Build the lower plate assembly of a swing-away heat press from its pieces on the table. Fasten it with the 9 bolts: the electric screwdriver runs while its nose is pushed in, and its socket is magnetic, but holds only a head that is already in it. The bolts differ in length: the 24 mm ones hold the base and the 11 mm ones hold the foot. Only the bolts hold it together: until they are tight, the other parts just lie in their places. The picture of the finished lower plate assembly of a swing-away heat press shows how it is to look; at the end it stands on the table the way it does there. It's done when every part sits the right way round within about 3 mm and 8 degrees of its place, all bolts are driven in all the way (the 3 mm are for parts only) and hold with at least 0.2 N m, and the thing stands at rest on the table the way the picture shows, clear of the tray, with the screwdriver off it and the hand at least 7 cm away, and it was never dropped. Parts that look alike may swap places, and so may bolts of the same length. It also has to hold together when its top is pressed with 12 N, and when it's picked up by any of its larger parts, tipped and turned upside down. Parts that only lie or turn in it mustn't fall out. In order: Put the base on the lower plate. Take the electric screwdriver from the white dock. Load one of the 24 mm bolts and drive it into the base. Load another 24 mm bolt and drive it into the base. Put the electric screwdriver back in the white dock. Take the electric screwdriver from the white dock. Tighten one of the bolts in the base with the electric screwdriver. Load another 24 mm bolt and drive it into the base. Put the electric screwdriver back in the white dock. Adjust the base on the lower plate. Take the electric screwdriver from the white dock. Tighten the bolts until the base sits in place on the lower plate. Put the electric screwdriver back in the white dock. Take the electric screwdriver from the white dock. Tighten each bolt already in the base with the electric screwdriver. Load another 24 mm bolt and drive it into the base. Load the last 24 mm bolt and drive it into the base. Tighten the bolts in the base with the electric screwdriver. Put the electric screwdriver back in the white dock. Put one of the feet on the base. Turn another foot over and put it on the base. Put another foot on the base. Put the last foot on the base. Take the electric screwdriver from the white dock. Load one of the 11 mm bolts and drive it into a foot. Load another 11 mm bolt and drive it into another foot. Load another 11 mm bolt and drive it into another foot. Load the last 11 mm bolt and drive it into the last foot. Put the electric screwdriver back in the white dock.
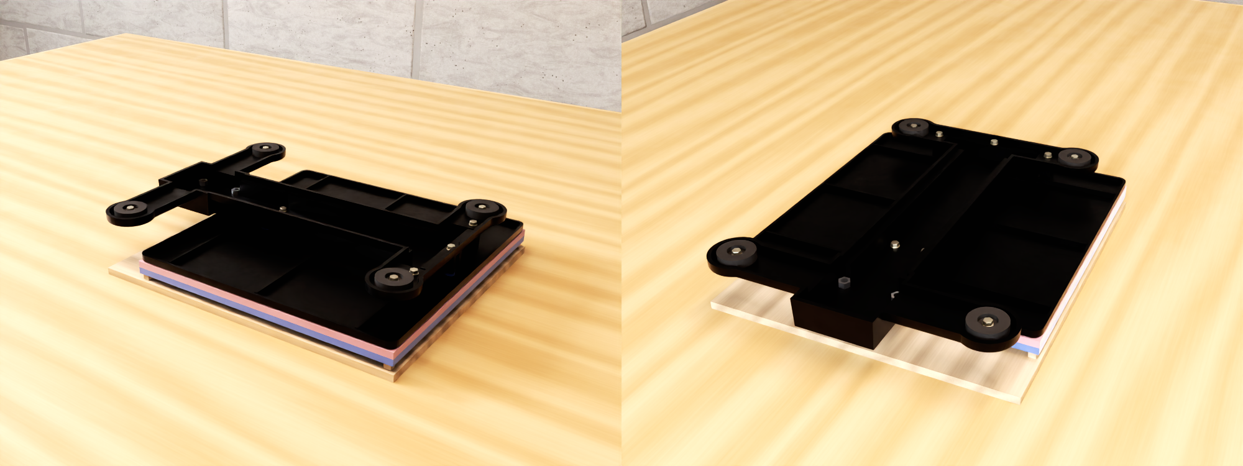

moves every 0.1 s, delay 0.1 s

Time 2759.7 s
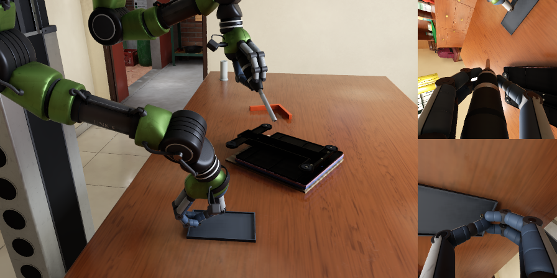C525 R488621404475596513407480469000t500496628i512505630m488504630e406530397 L525558460538566436468575558019t500521645i512484646m488486645e429530507

hold
hold
hold
hold
hold
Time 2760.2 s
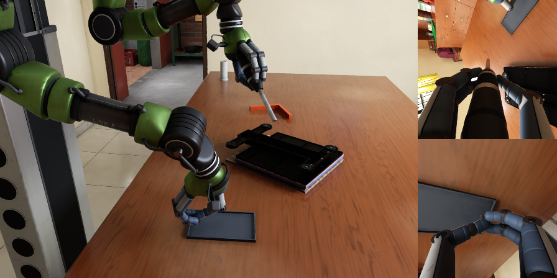C525 R488620404475596512407480469000t500496628i512505630m488504630e406530397 L525558460538566436468575558019t500521645i512484646m488486645e429530507

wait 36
Lm500520491
hold
hold
hold
hold
hold
hold
hold
hold
hold
hold
hold
hold
hold
hold
hold
hold
hold
hold
hold
hold
hold
hold
hold
hold
hold
hold
hold
hold
R499499500
R499497500
R500494500500499500500
R502490501500496499500
R504487503499492498500
R507484505499485496500
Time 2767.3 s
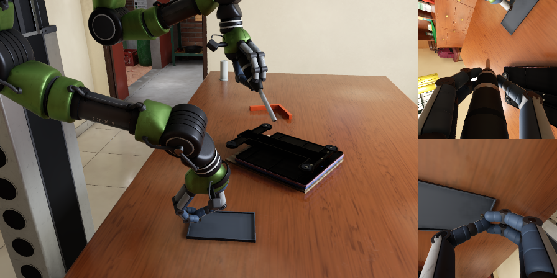C525 R489618404475596511408480466000t500496628i512505630m488504630e406530397 L525558460538566436468575558019t500521645i512484646m488486645e429530507

R511484506499478494500
R515484508499471491500
R519486509499466489500
R520487510500463487500
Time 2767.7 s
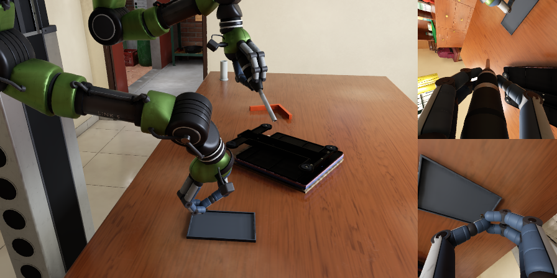C525 R493613406481598504419486443000t500496628i512505630m488504630e407530397 L525558460538566436468575558019t500521645i512484646m488486645e429530507

R521488510500462485500
R522489511501462483500
R523489511502462481500
R523489510502463480500
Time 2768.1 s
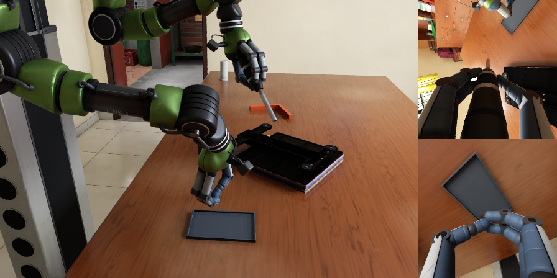C525 R500610409497600499447498415000t500496628i512505630m488504630e410530397 L525558460538566436468575558019t500521645i512484646m488486645e429530507

R522488510503464478500
R523488510504465476500
R523488510505466475500
R524489510506467473500
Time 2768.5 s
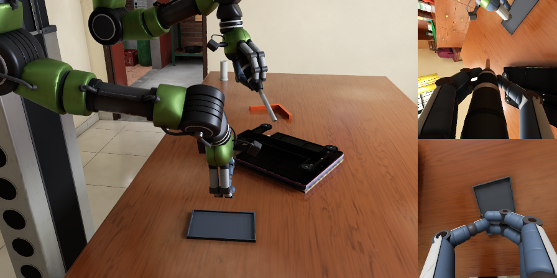C525 R508606413520598506484509402000t500496628i512505630m488504630e411530397 L525558460538566436468575558019t500521645i512484646m488486645e429530507

R525489510507469472500
R526489510508470470500
R526488510509472469500
R526488510511474468500
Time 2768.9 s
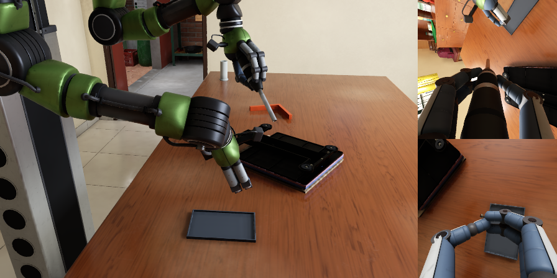C525 R517603416543587524521517404000t500496628i512505630m488504630e415530397 L525558460538566436468575558019t500521645i512484646m488486645e429530507

R527488510513476467500
R528489510515478466500
R529489510516481467500 L498499500
R527489511516484470500 L497502500
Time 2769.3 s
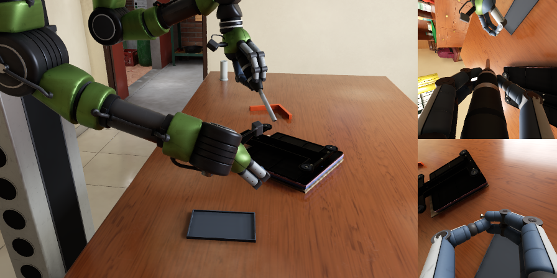C525 R526599420561563549550518415000t500496628i512505630m488504630e425530394 L525558460538566436468575558019t500521645i512484646m488486645e429530507

R524489513515487474500 L496505498
R520489515512490479500 L494509497
R516490516510493485500 L493512494
R511492516506496491500 L492516491
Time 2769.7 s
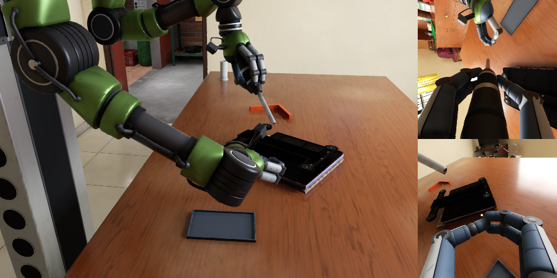C525 R533596425566539564564516425000t500496628i512505630m488504630e439527391 L524560459538566436468575558019t500521645i512484646m488486645e427530508

R507494515 L493517489
R503496512 L495518487
R502497508 L497516487
L499514488
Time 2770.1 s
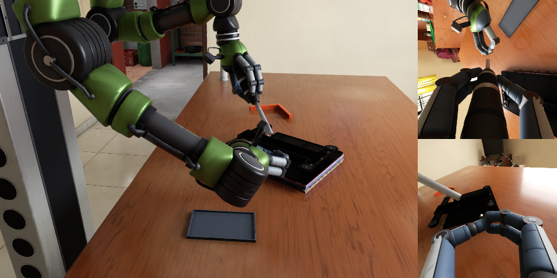C525 R535594429566535566566515426000t500496628i512505630m488504630e442527392 L523566455538566436468575558019t500521645i512484646m488486645e426530509

L499511491
L499507493
L499504496
hold
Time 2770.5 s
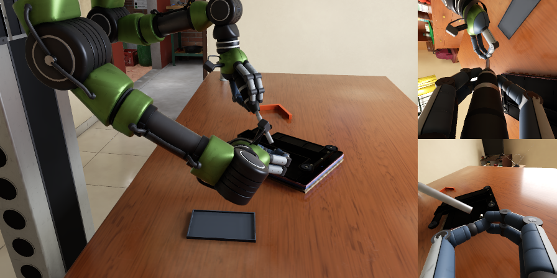C525 R536594429566535566566515426000t500496628i512505630m488504630e442526392 L523569452538566436468575558019t500521645i512484646m488486645e427530509

hold
hold
L499499500
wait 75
L500500499
L501501497
L501502495
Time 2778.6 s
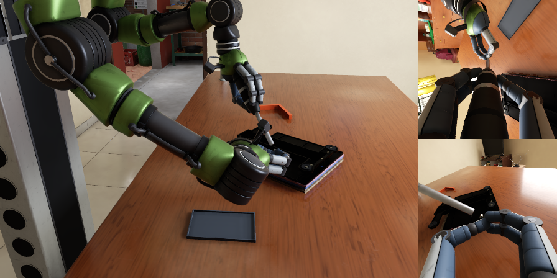C525 R536594429566535566566515426000t500496628i512505630m488504630e442526392 L523570452538566436468575558019t500521645i512484646m488486645e427530509

L502503495
L501503496
L501503496
L501502497
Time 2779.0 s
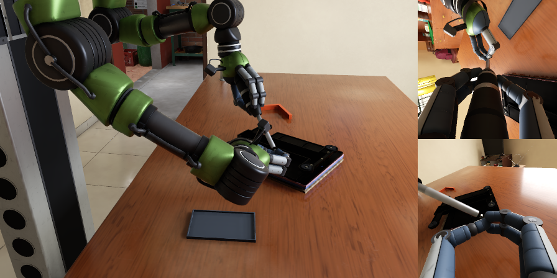C525 R536594429566535566566515426000t500496628i512505630m488504630e442526392 L524571450538566436468575558019t500521645i512484646m488486645e429530508

L500501498500500501500
L500501499498497504500
L499500499496492508500
L499500499490482517500
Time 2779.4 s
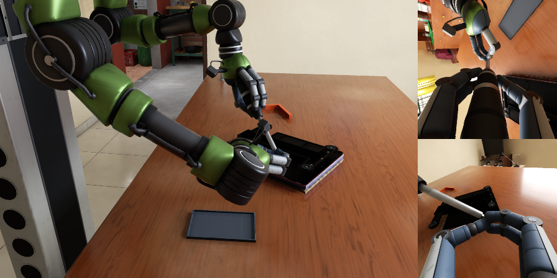C525 R535594429566535566566515426000t500496627i512505630m488504630e442526392 L524572449538566435466575557019t500520645i512484646m488486645e430530508

L499500500485473527500
Rt500502499i500498499 L500500500482466534500
Rt500501500m500498499 L500499501480462537500
L500499501479461539500
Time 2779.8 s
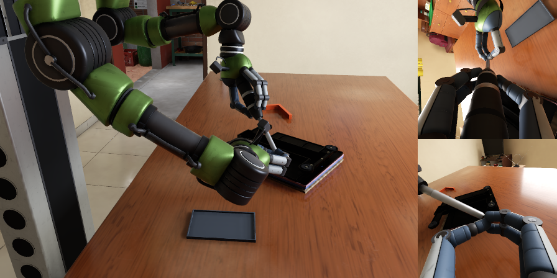C525 R536594429566535566566515426000t500497627i512504630m488504630e442526392 L524572449538567436433568531019t500520645i512484646m488486645e433530506

L499499501479461539500
R498499500500500499500 L499499501479461539500
L499499501479461539500
Ri500498499 L499500501479460539500
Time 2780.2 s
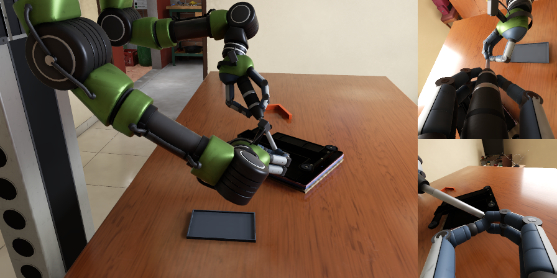C525 R536594429566534566566515426000t500497628i512504630m488504630e442526392 L525572449537568437408536484019t500520645i512484646m488486645e435530505

Rt500502499 L499500501478460539500
Rm500497499 L498499501478460539500
L498499500478460539500
Rt500501500 L498499500479460539500
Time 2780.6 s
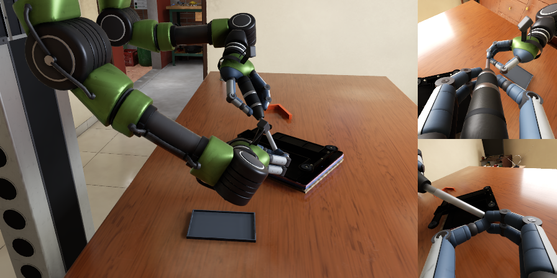C525 R535594429567534566566515426000t500496628i512505630m488504630e442526392 L525572449536568437419490442019t500520645i512484646m488486645e432530505

Rm500498499 L498499500479460539500
L498500501479460539500
L498500500478460538500
L498500500478460538500
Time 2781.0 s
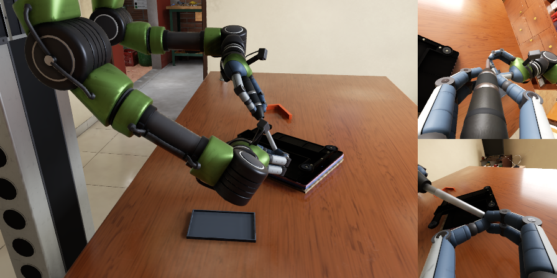C525 R535594429567534566566515426000t500496628i512504631m488504630e442526392 L524572449535569436462448423019t500520645i512484646m488486645e426530506

Rt500502499 L498499500479460538500
L498499500479460539500
L498499500480461537500
L498499500487475524500
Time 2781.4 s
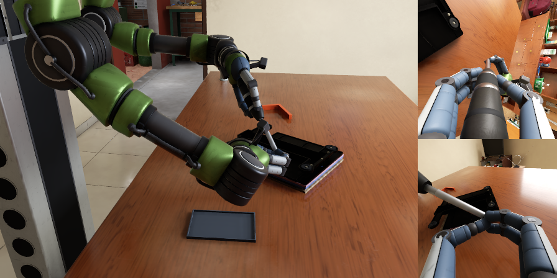C525 R535594429567534566566515426000t500497628i512504631m488504630e442526392 L524573449534568435521427434019t500520645i512484646m488486645e417528507

L499499500496491507500
Rt500501500i500499499 L499499500502503496500
L500500499504506493500
Ri500498499
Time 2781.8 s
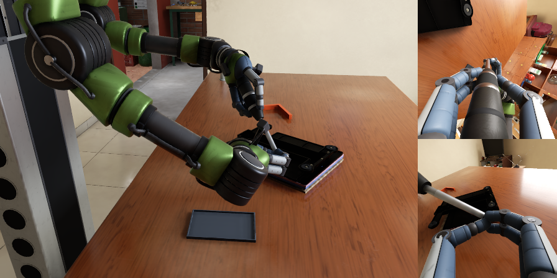C525 R535594429567534566566515426000t500497628i512504631m488504630e442526392 L524572449534568435537427443019t500520645i512484646m488486645e416528508

hold
hold
hold
hold
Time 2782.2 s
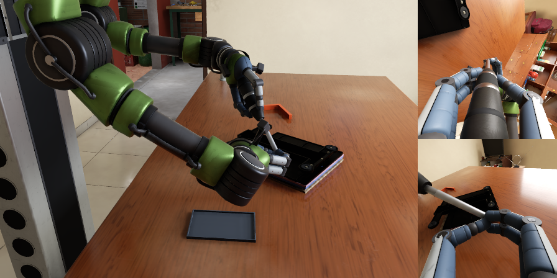C525 R535594429567534566566515426000t500497628i512505631m488504630e442526392 L524573449534568435533427441019t500520645i512484646m488486645e416528508

R499499501
hold
Rt500504498i500496497m500495498
hold
Rt500502499i500497498m500496499
hold
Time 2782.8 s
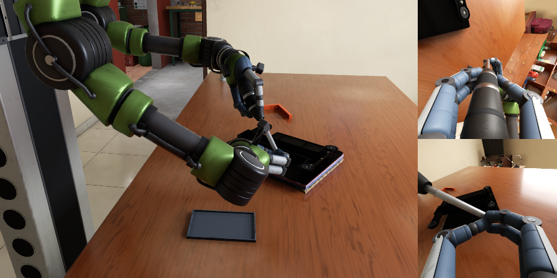C525 R536594429567534566566515426000t500497628i512505631m488504631e442526392 L525573449534568435533427441019t500520645i512484646m488486645e416528508

hold
R499499500m500497498
R499500499
hold
R499500498t500501500i500498499m500498499
R500501498
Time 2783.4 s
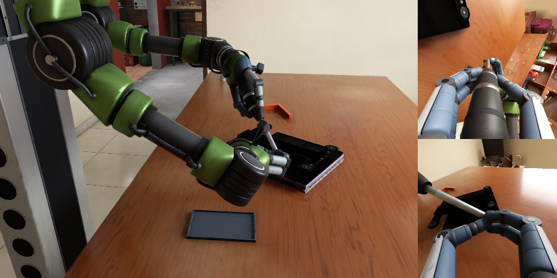C525 R536595429567534566566515426000t500497628i512504631m488504631e442526392 L525573449534568435533427441019t500520645i512484646m488486645e416528508

R500502498
R501502498t500498501i500500499m500500499
R501503497
R501503497
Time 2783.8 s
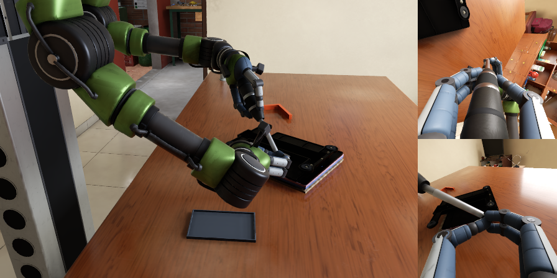C525 R536595429567534566566515426000t500496629i512504631m488505631e444526391 L525573449534568435533427441019t500520645i512484646m488486645e416528508

R501502497
R500502497i500499500m500499500
R500502498i500499500
hold
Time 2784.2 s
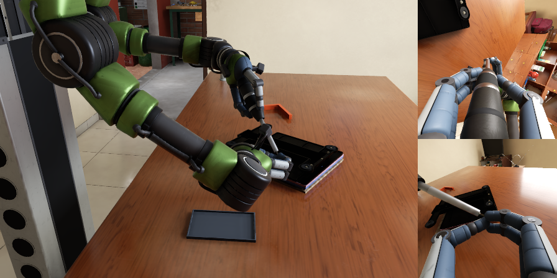C525 R537596428567534566566515426000t500495629i512504631m488505631e445525391 L525573449534568435533427440019t500520645i512484646m488486645e416528508

hold
hold
hold
hold
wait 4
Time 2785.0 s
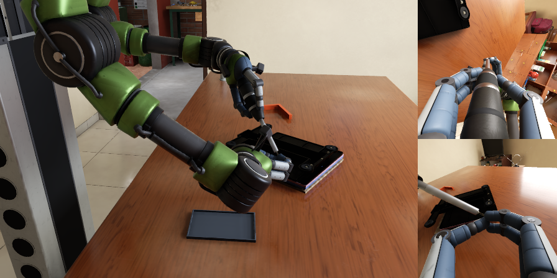C525 R537597427567534566566515426000t500495630i512504631m488504631e446525390 L525573449534568435533427440019t500520645i512484646m488486645e416528508

hold
hold
hold
hold
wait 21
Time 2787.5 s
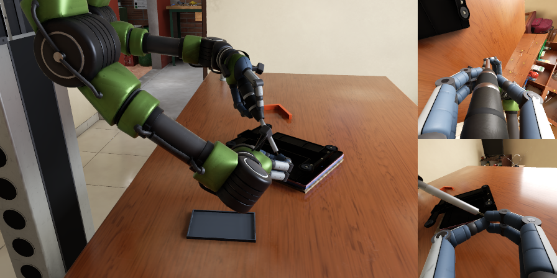C525 R537597427567534566566515426000t500495630i512504631m488504631e446525390 L525573449534568435533427440019t500520645i512484646m488486645e416528508

hold
hold
hold
hold
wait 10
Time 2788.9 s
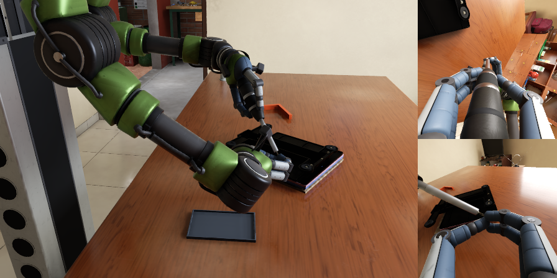C525 R537597427567534566566515426000t500495630i512504631m488504631e446525390 L525573449534568435533427440019t500520645i512484646m488486645e416528508

hold
hold
hold
hold
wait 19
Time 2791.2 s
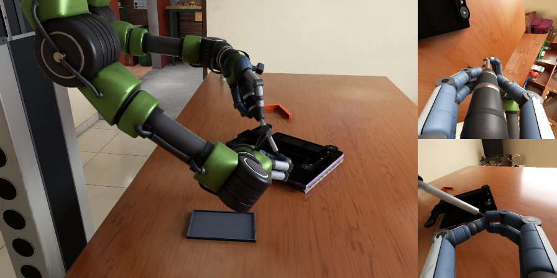C525 R537597427567534566566515426000t500495630i512504631m488504631e446525390 L525573449534568435533427440019t500520645i512484646m488486645e416528508

hold
hold
hold
hold
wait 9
